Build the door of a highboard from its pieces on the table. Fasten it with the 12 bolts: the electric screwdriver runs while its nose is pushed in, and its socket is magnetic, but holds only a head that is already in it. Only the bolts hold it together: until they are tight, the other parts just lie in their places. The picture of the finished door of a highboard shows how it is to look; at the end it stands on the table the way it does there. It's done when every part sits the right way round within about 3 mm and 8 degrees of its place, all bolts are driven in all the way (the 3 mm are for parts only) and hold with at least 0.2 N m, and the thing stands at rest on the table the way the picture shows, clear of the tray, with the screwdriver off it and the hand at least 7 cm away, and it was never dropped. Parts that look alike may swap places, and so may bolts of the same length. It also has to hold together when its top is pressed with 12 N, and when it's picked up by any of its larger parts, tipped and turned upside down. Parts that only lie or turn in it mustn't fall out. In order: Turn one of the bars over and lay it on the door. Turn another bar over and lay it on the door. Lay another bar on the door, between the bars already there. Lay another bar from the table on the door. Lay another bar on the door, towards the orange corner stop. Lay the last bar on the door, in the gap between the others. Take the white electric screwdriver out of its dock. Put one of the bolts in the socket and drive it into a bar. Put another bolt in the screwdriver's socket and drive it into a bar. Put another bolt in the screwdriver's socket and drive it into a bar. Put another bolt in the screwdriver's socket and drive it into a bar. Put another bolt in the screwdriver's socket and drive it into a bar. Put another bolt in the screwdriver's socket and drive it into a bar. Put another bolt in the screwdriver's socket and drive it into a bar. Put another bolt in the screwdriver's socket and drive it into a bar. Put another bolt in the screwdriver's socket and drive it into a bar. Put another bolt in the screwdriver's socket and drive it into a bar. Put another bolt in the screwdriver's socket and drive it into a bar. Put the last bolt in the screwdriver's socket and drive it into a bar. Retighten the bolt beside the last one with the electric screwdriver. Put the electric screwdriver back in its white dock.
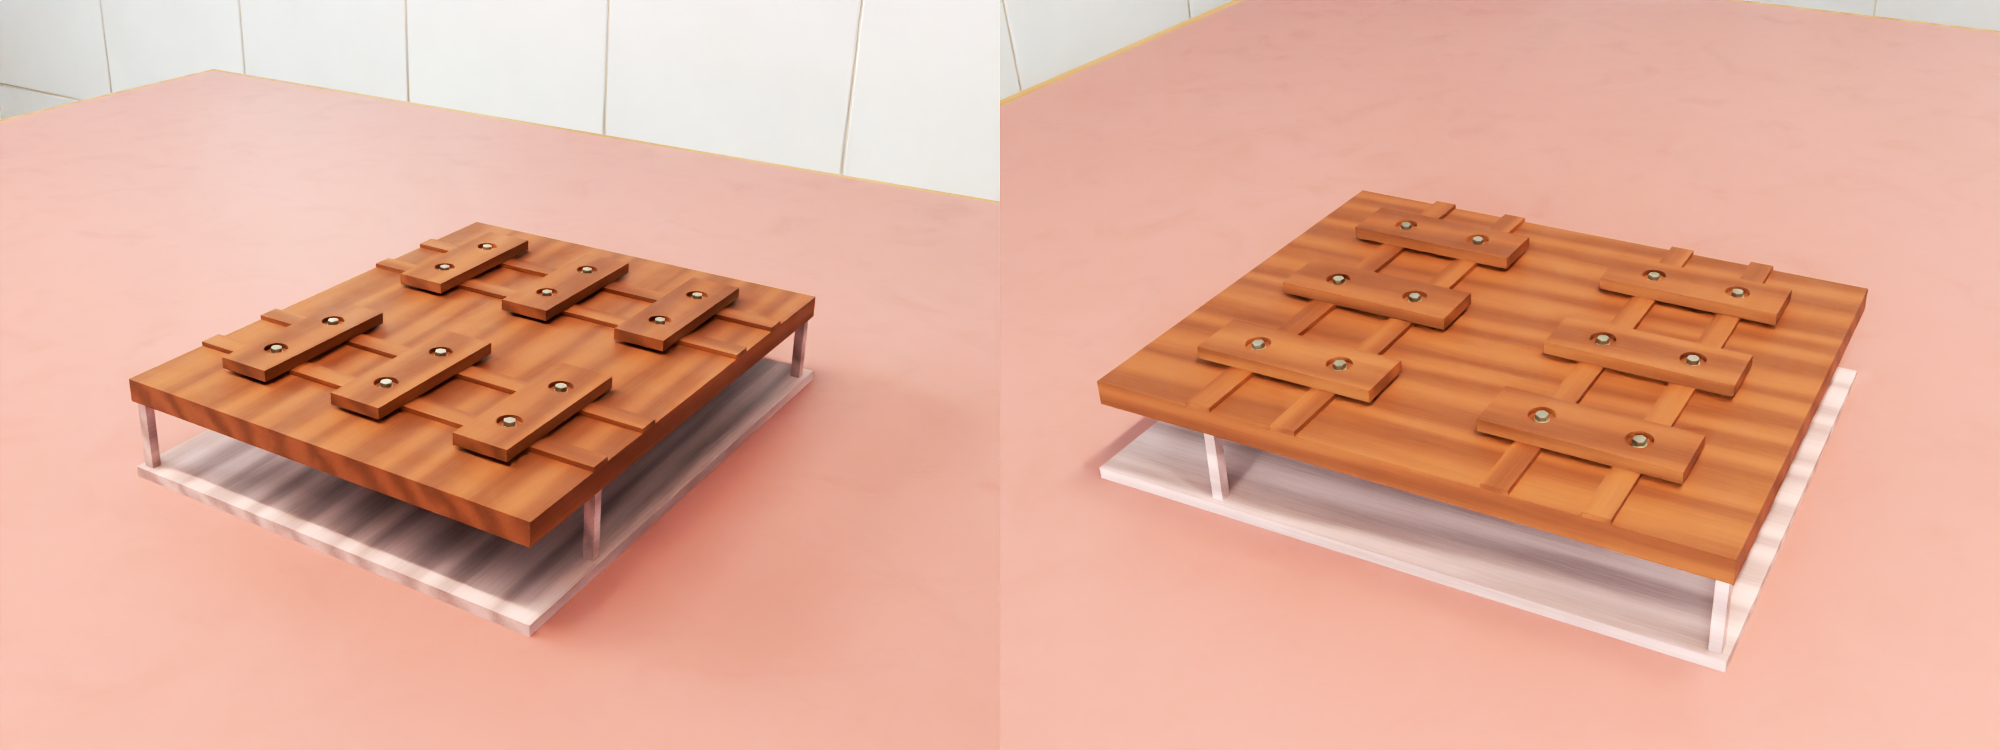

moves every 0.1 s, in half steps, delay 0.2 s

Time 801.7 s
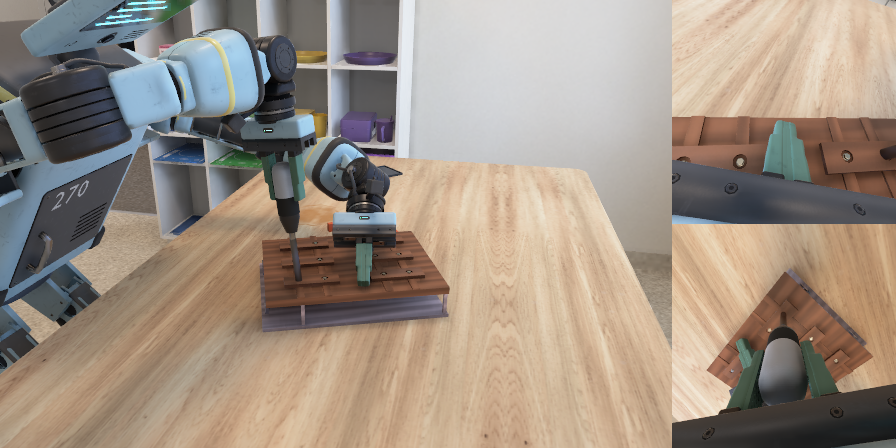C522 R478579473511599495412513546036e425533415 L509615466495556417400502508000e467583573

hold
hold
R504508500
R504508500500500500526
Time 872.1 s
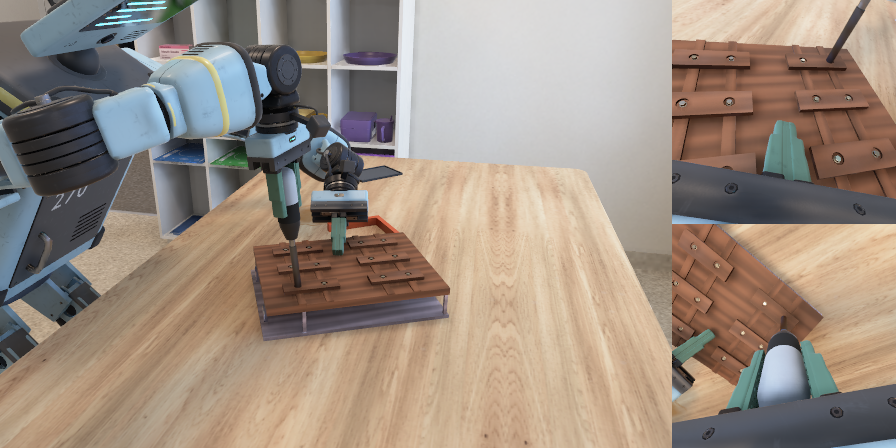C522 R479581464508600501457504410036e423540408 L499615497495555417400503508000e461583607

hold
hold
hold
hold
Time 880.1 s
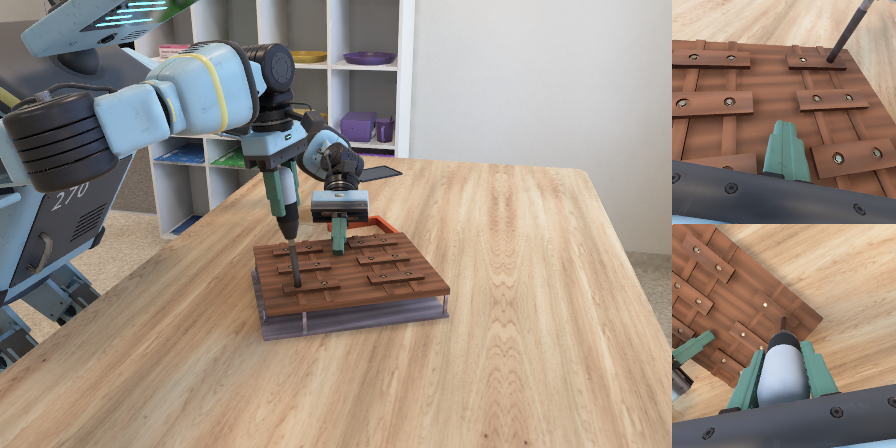C522 R478581465512599497456503410036e423539408 L499615497495555417400503508000e461583607

hold
hold
hold
hold
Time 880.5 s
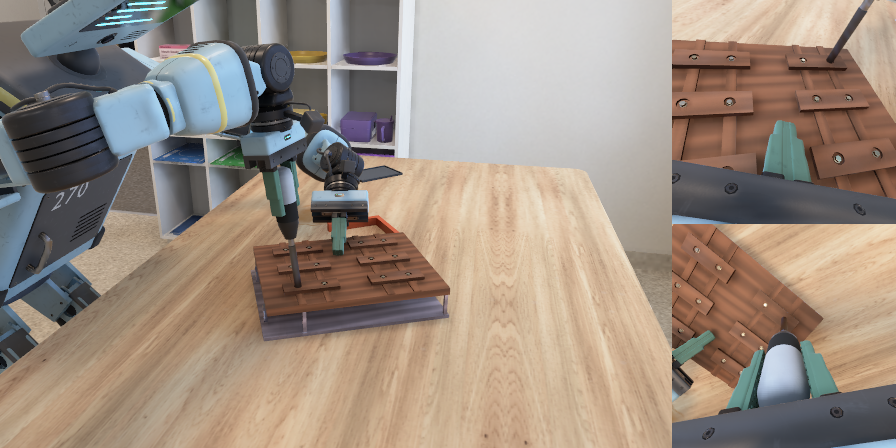C522 R478581465512599497456503410036e423539408 L499615497495555417400503508000e461583607

hold
R506502495506500503534
hold
hold
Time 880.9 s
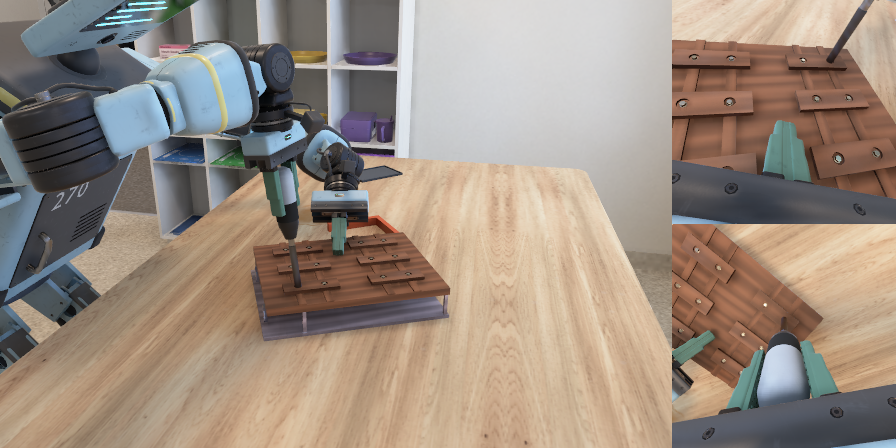C522 R478581465512599497456503410036e423539408 L499615497495555417400503508000e461583607

R506506499
hold
hold
hold
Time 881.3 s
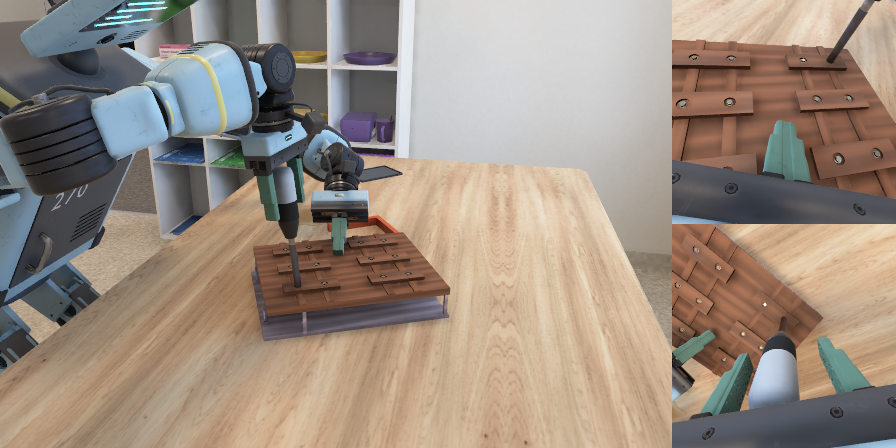C522 R479581464511599499456504410070e422540408 L499615497495555417400503508000e461583607

hold
hold
hold
hold
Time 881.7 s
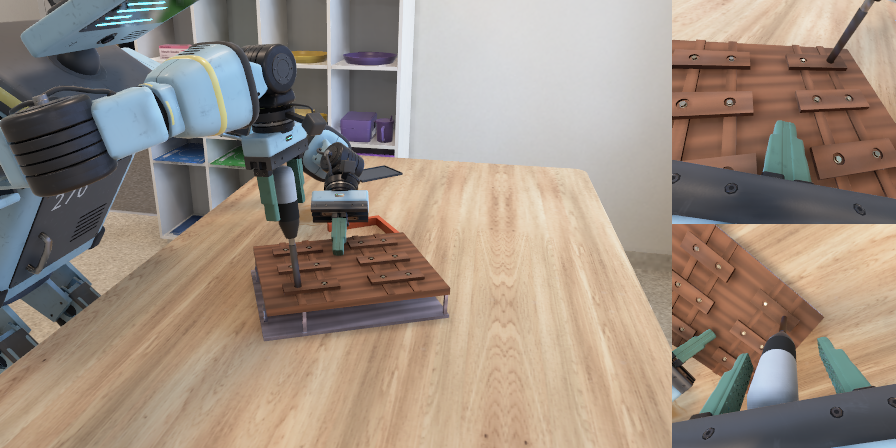C522 R478581464511599500456504410070e422540408 L499615497495555417400503508000e461583608

hold
hold
hold
hold
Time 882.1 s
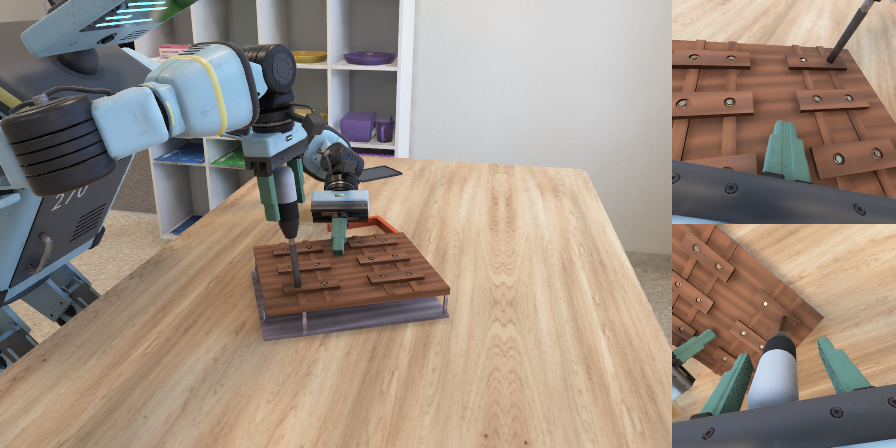C522 R478581464511599500456504410070e422540408 L499615497495555417400503508000e461583608

hold
hold
hold
hold
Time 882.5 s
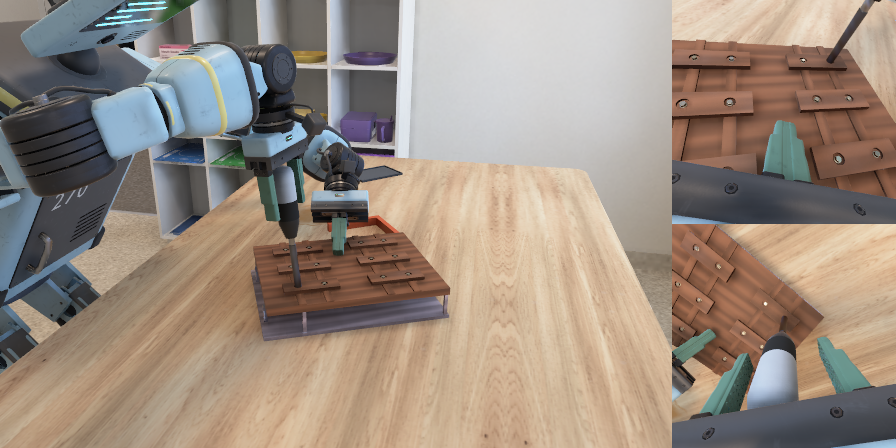C522 R478581464511599500456504410070e422540408 L499615497495555417400503508000e461583608

hold
hold
hold
hold
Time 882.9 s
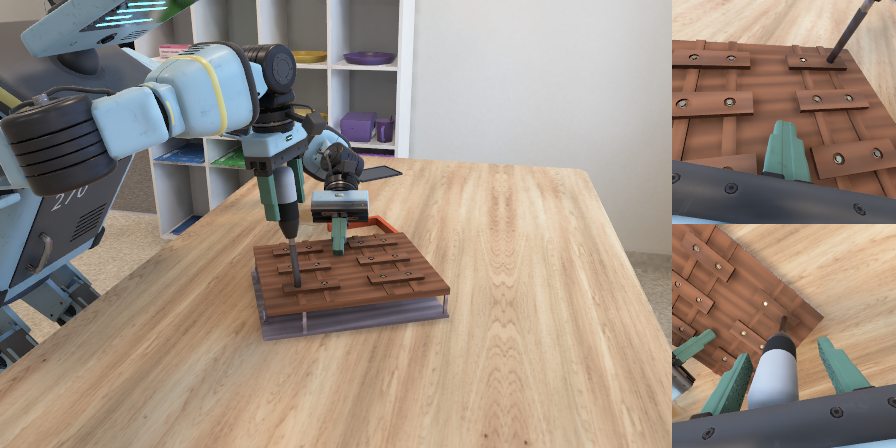C522 R478581464511599500456504410070e422540408 L499615497495555417400503508000e461583608

hold
hold
hold
hold
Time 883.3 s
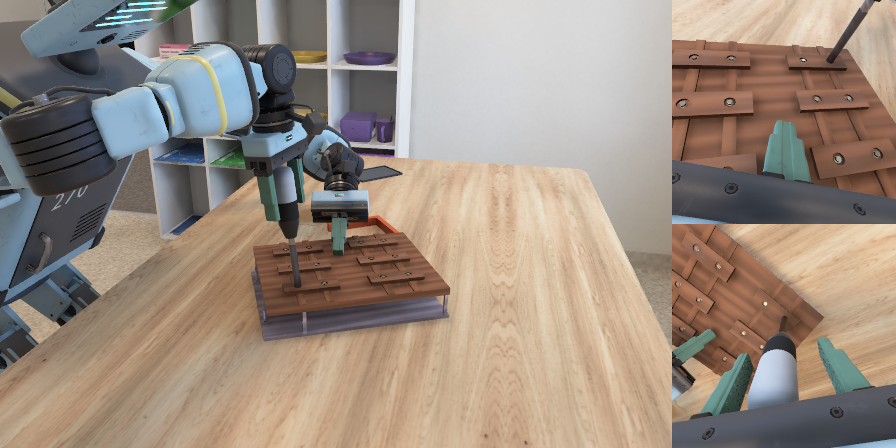C522 R478581464511599500456504410070e423540408 L499615497495555417400503508000e461583608

hold
hold
R506502499 L497560506
R506496501498500500500 L497550506
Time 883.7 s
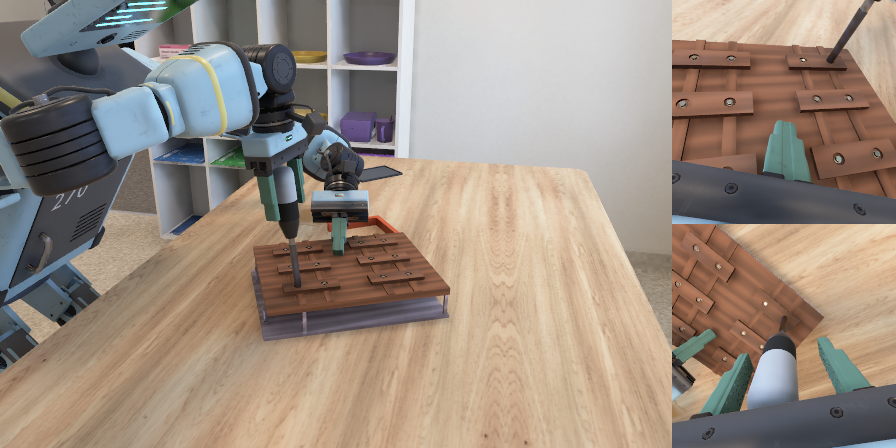C522 R478581464511599500456504410070e423540408 L499615497495555417400503508000e461583608

R504488504496500502500 L497540506
R505484506496502502500 L496528504
R505484506496502502500 L496516502e508484497
R502484504496502502500 L496502502
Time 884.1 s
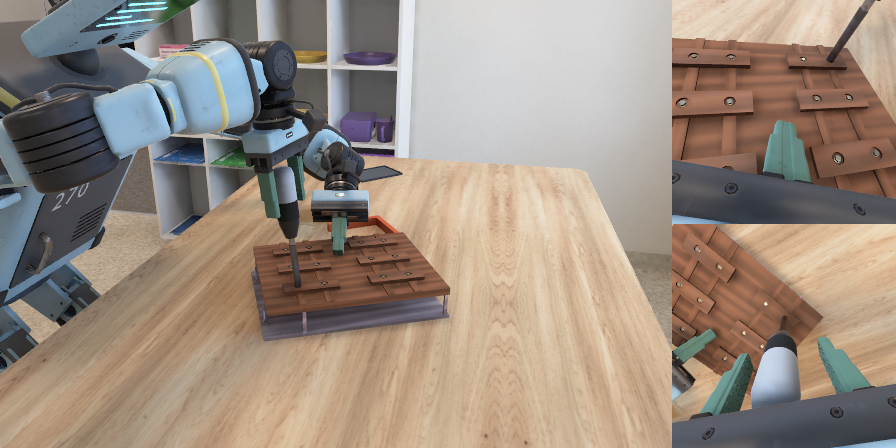C522 R479579465510599498456502410070e423538410 L499615497495557418400502508000e461582608

R502488504496500500500 L498490502506500501530
R502492502498500500500 L500474500
L495466494500502500500
L488472481496506500500
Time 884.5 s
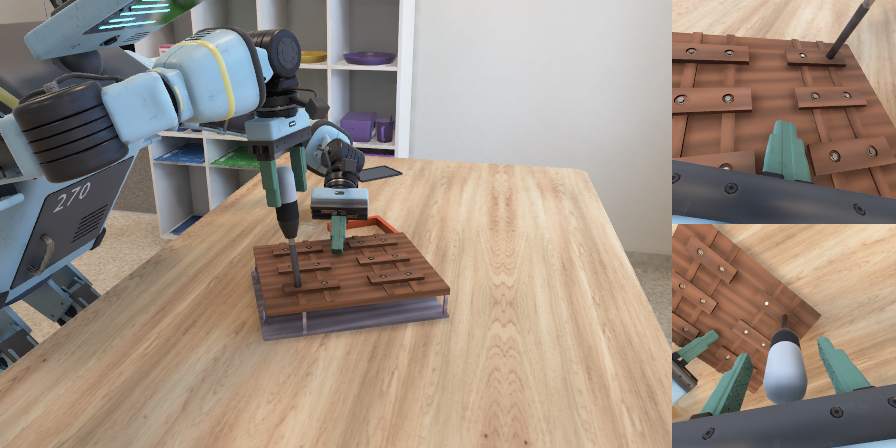C522 R479576466509599495455500411070e424536412 L498613497494560420400500508012e462578608

L480482466490512499500
L473492454486516499500
L468496445484516500500
L468498441480518498500
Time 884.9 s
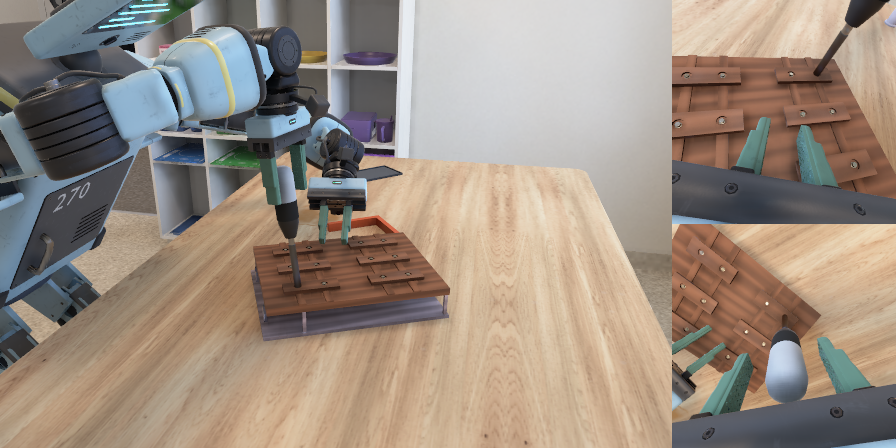C522 R479576466509599495455500411070e424536412 L495608492489556418401502514030e463580604

L468498441480518498500
L468500443480516498500
L470498447480514498500
L476500458484510498500
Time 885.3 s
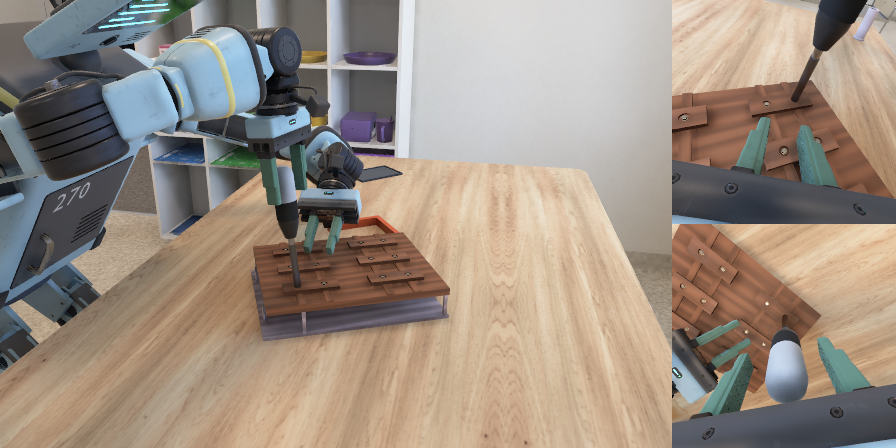C522 R479576466509599495455500411070e424536412 L488607479478544413404506527030e464588594

L483500472490506497500
L493500487494504499500
hold
hold
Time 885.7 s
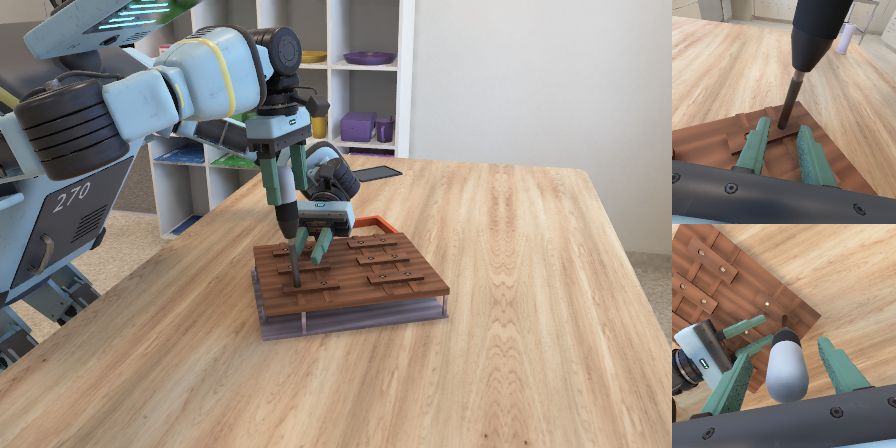C522 R479576466509599495455500411070e424536412 L483607471472535410406511533030e463592588

L500502502
hold
hold
hold
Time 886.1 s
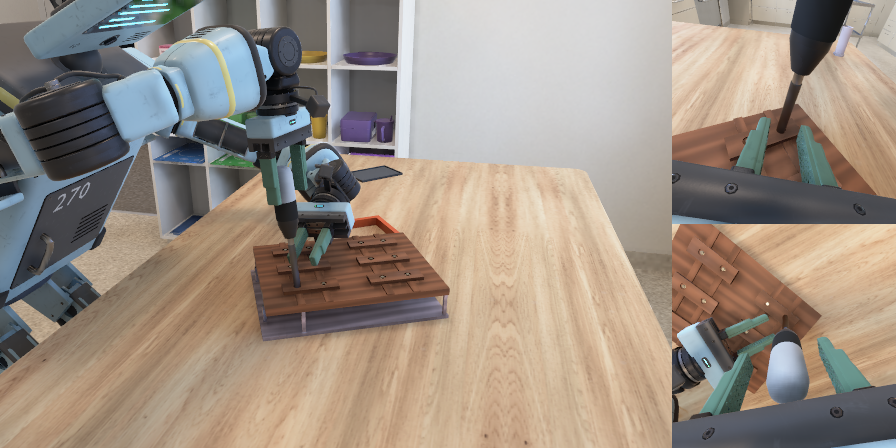C522 R479576466509599495455500411070e424536412 L483607471472534410406511534030e463593588

hold
hold
hold
hold
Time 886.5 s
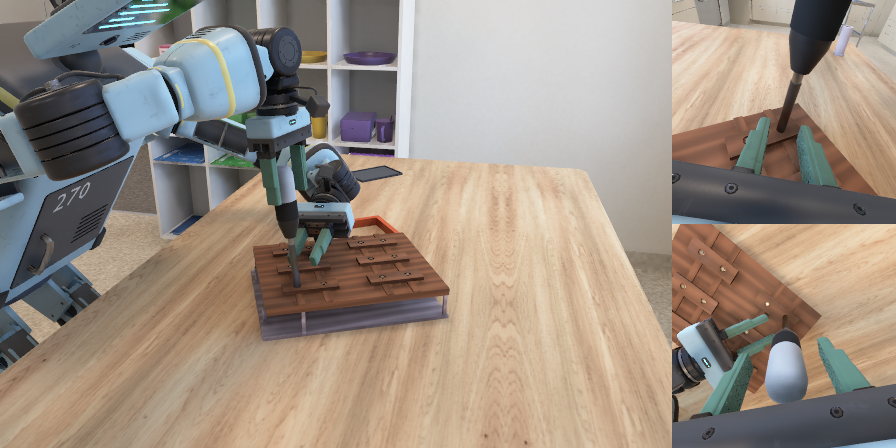C522 R479576466509599495455500411070e424536412 L483607471472534410406511534030e463593588

hold
hold
hold
hold
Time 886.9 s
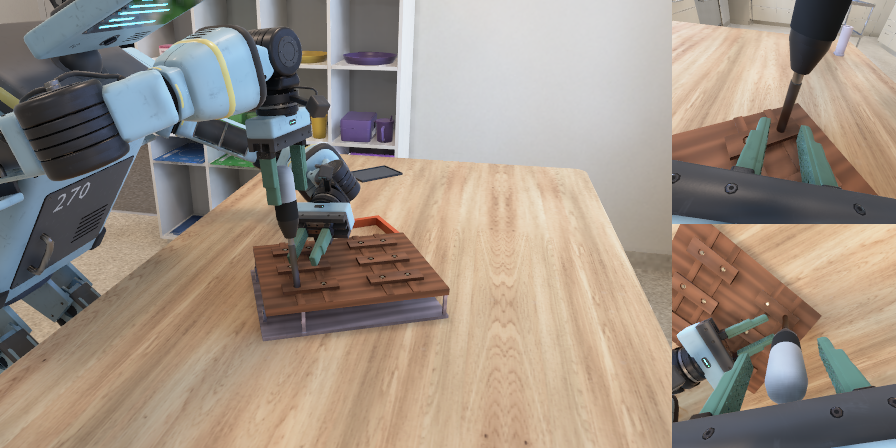C522 R479576466509599495455500411070e424536412 L483607471472534410406511534030e463593588

hold
hold
hold
hold
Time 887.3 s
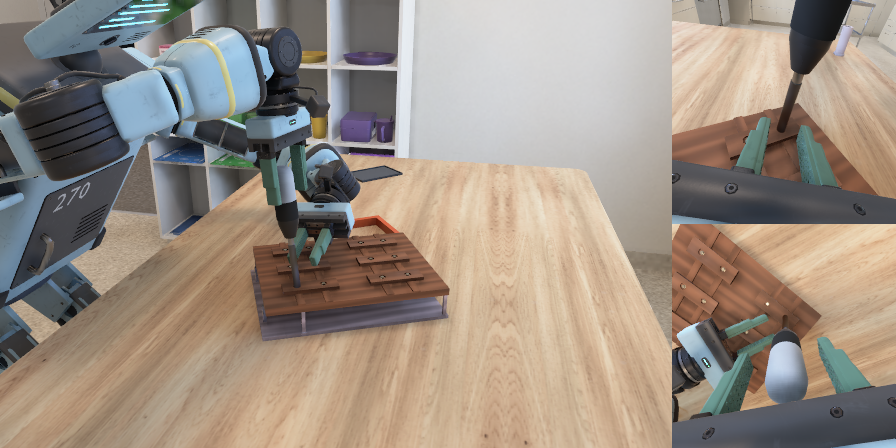C522 R479576466509599495455500411070e424536412 L483607471472534410406511534030e463593588

hold
hold
hold
hold
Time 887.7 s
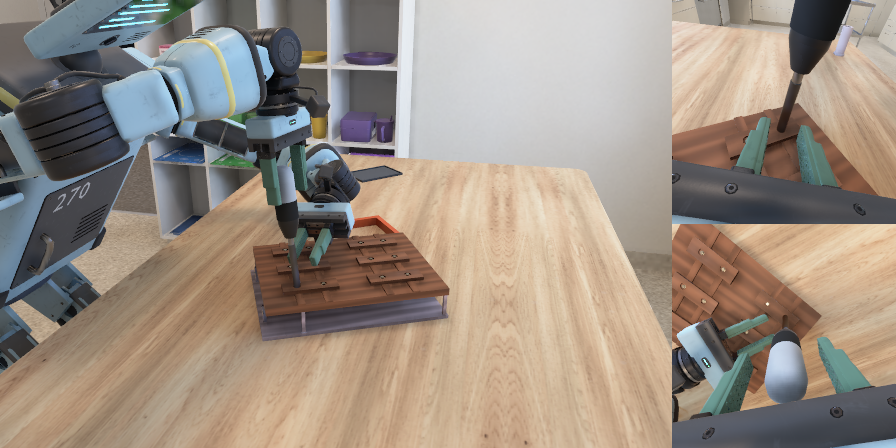C522 R479576466509599495455500411070e424536412 L483607471472534410406511534030e463593588

hold
hold
hold
hold
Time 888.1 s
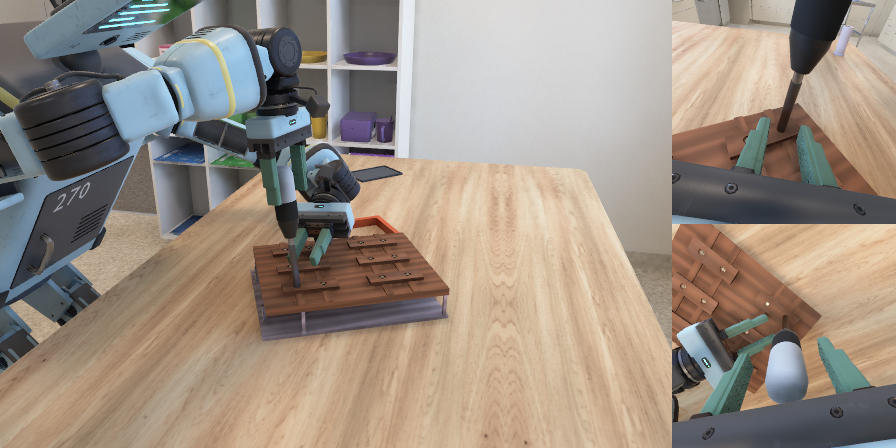C522 R479576466509599495455500411070e424536412 L483607471472534410406511534030e463593588

hold
hold
hold
hold
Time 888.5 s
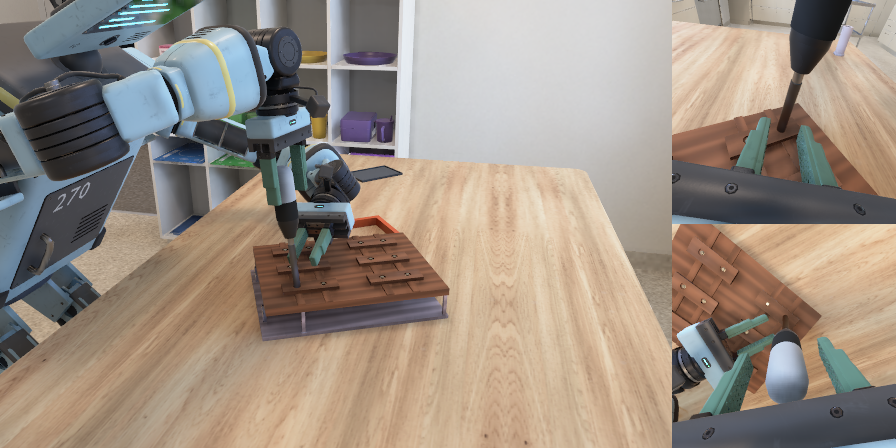C522 R479576466509599495455500411070e424536412 L483607471472534410406511534030e463593588

hold
hold
hold
hold
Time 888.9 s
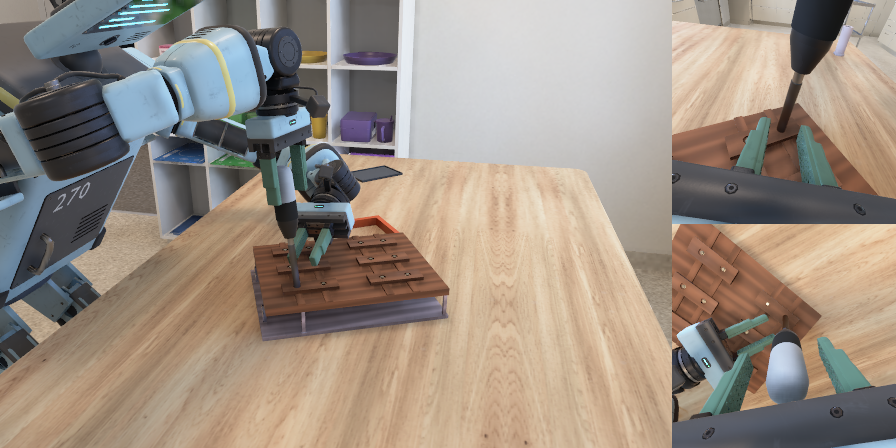C522 R479576466509599495455500411070e424536412 L483607471472534410406511534030e463593588

hold
hold
hold
hold
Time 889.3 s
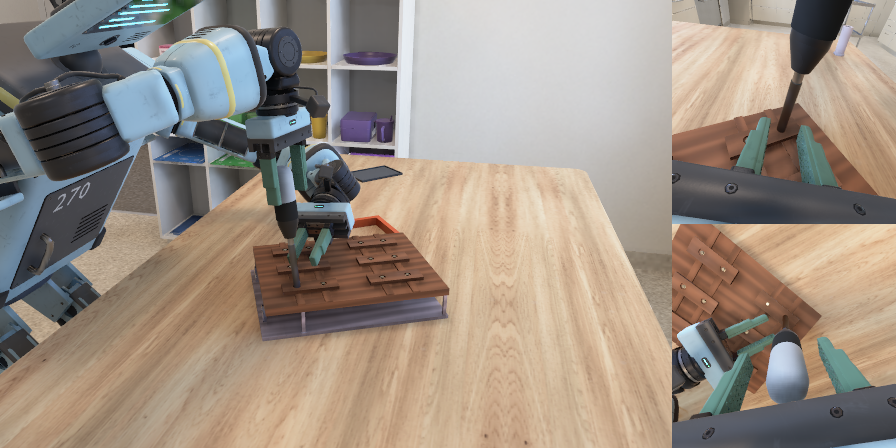C522 R479576466509599495455500411070e424536412 L483607471472534410406511534030e463593588

hold
hold
hold
hold
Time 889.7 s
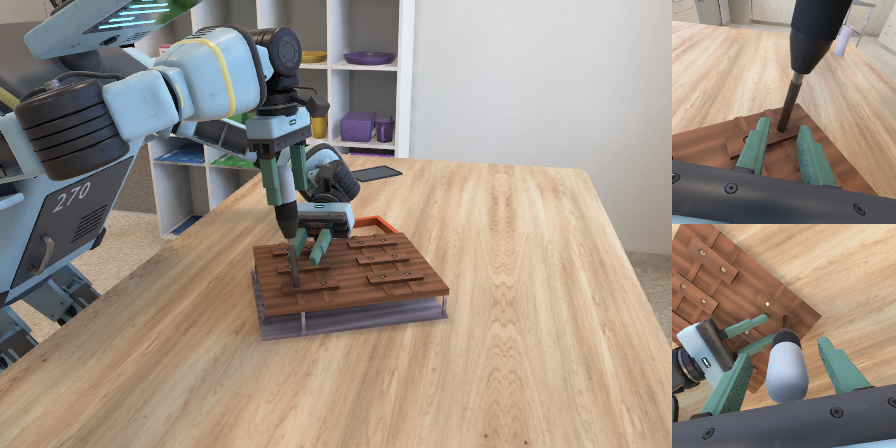C522 R479576466509599495455500411070e424536412 L483607471472534410406511534030e463593588

hold
hold
hold
hold
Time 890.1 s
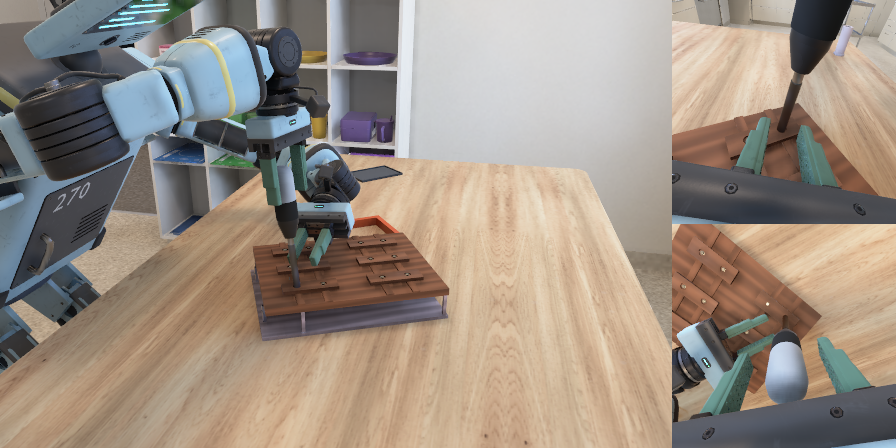C522 R479576466509599495455500411070e424536412 L483607471472534410406511534030e463593588

hold
hold
hold
hold
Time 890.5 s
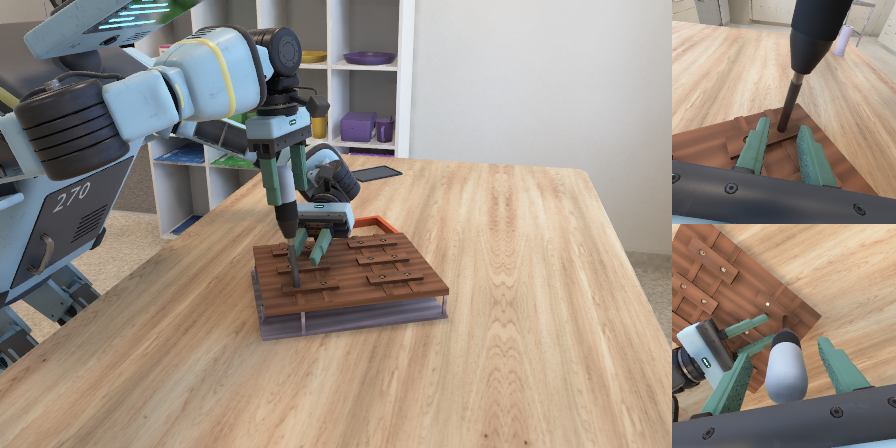C522 R479576466509599495455500411070e424536412 L483607471472534410406511534030e463593588

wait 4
L500500498500500500492
L497500494
L495500488502500500500
L494500482
L494500481
L492502483
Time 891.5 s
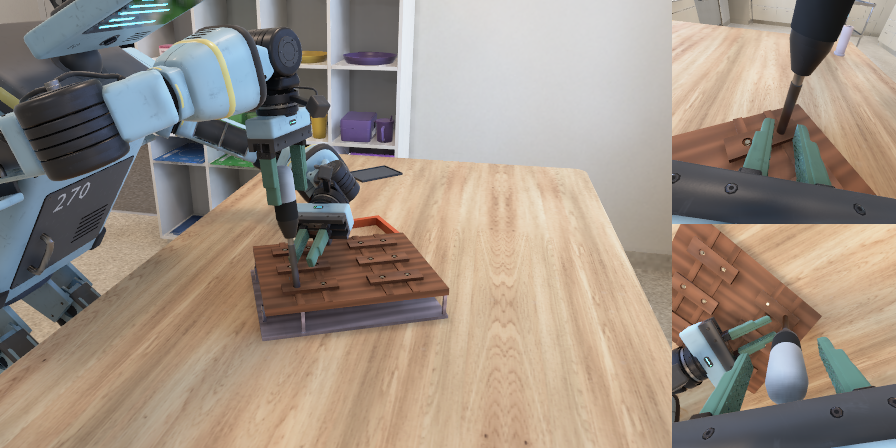C522 R479576466509599495455500411070e424536412 L483607469472535411406511534022e463592586

L494502482502498500500
L494502481
L492500481502500498500
L492502485
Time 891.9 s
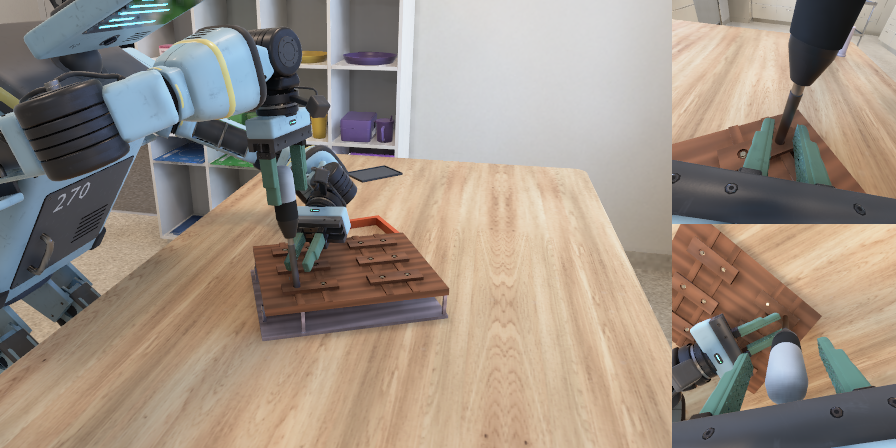C522 R479576466509599495455500411070e424536412 L481607465473536411406511533022e463592583

L495502486
L497502490
hold
hold
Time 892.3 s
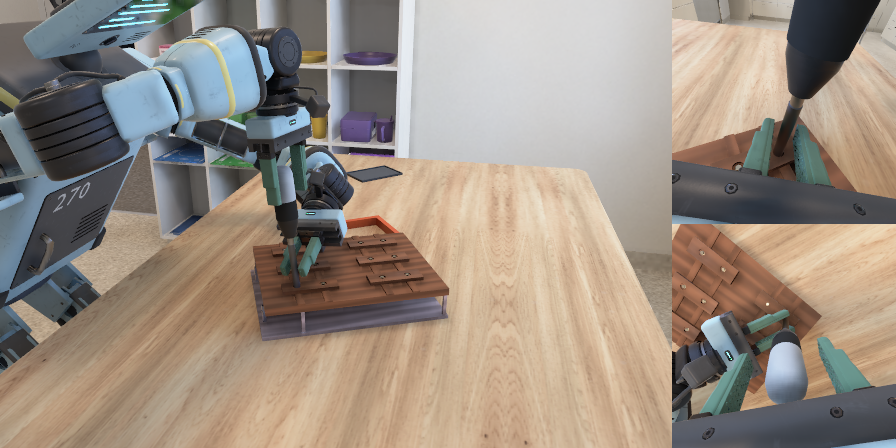C522 R479576466509599495455500411070e424536412 L480607461473537411406511533022e464592581

hold
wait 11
L500500500500500500478
hold
hold
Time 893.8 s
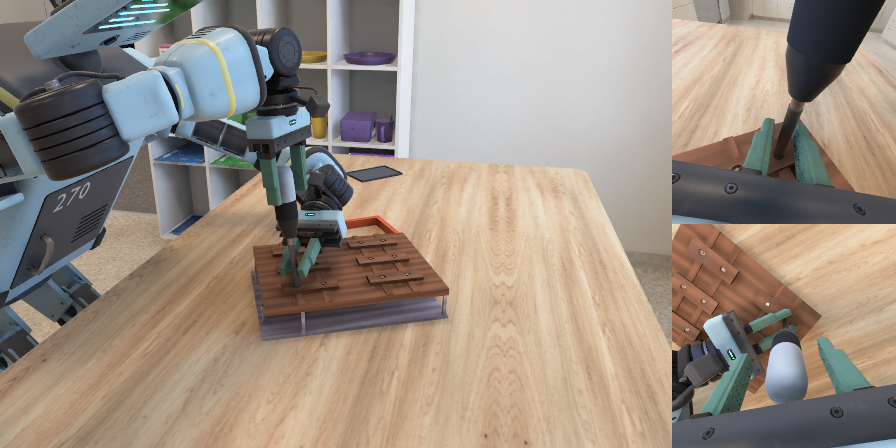C522 R479576466509599495455500411070e424536412 L480607461473536411406511533020e464592581

hold
hold
hold
hold
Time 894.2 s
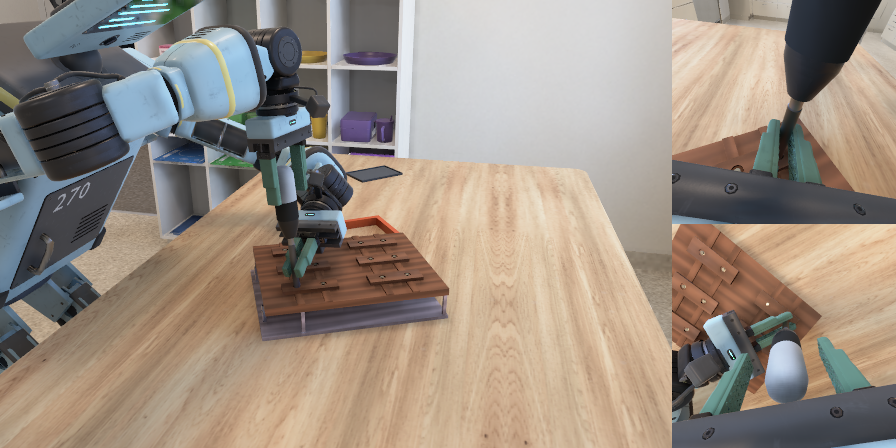C522 R479576466509599495455500411070e424536412 L480607461473537411406511533011e464591581

hold
hold
hold
hold
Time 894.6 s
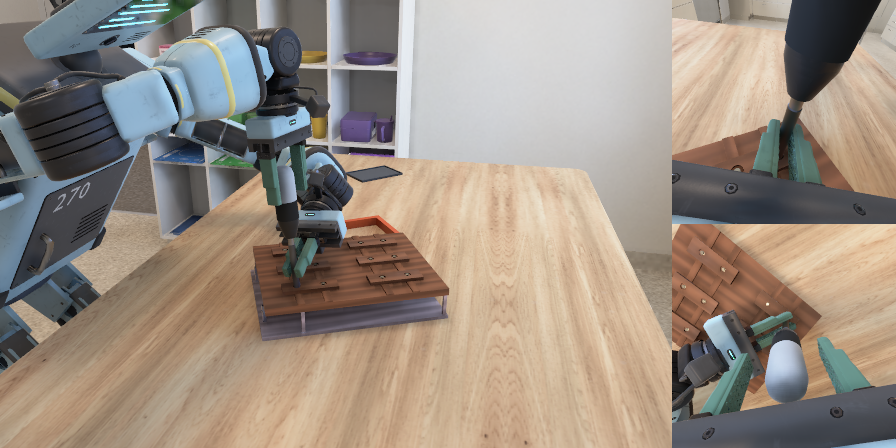C522 R479576466509599495455500411070e424536412 L480607461472536411406511533011e464592581

hold
hold
hold
L500500500500500500500
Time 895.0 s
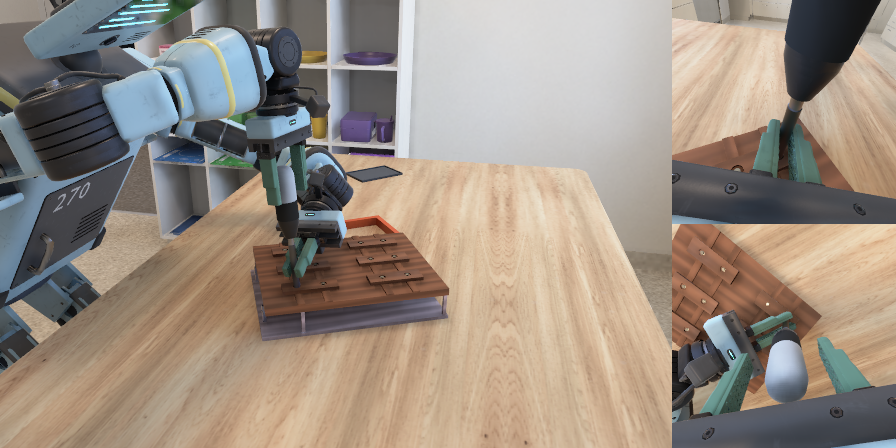C522 R479576466509599495455500411070e424536412 L480607461472536411406511533011e464592581

hold
hold
hold
hold
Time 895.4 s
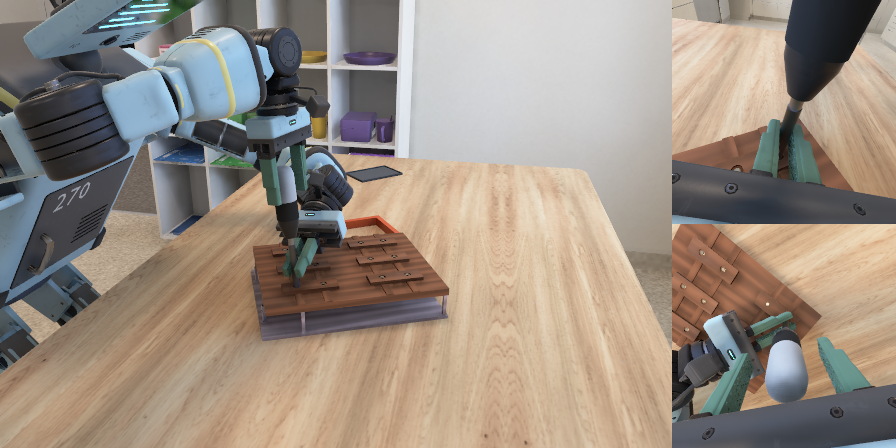C522 R479576466509599495455500411070e424536412 L480607461473536411406511533011e464592581

hold
hold
hold
hold
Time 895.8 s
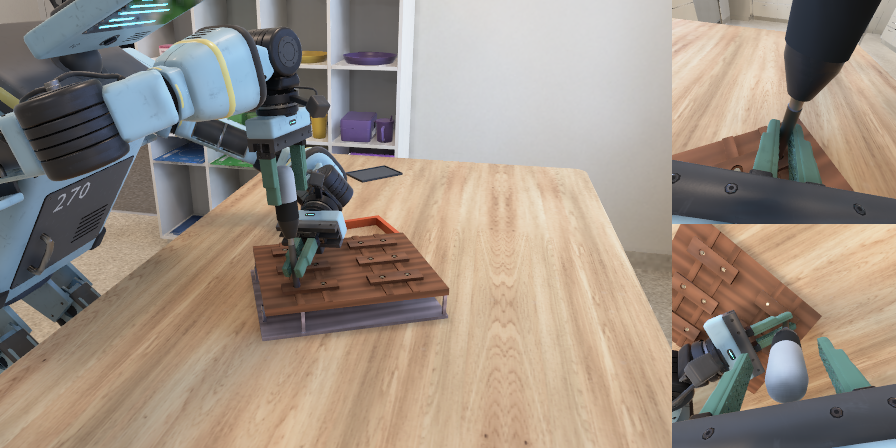C522 R479576466509599495455500411070e424536412 L480607461473536411406511533011e464592581

hold
hold
L500498500500504500500
L500498500500506500500
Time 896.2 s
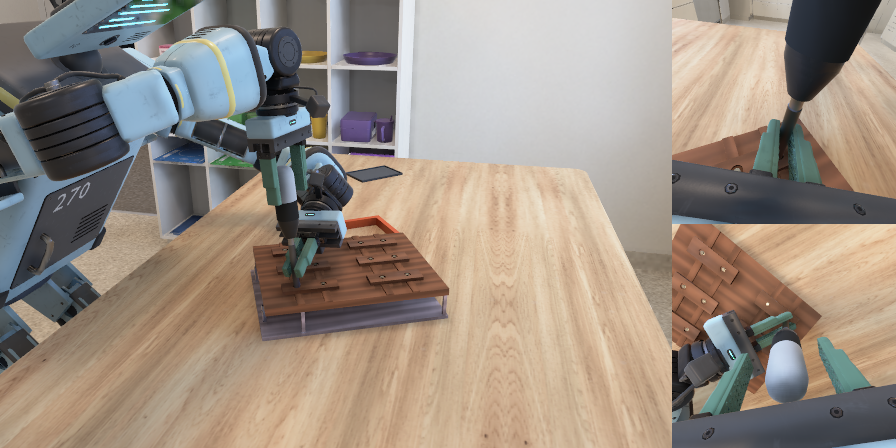C522 R479576466509599495455500411070e424536412 L480607461473536411406511533011e464592581

L500498500500506500500
L500498500500506500500
hold
hold
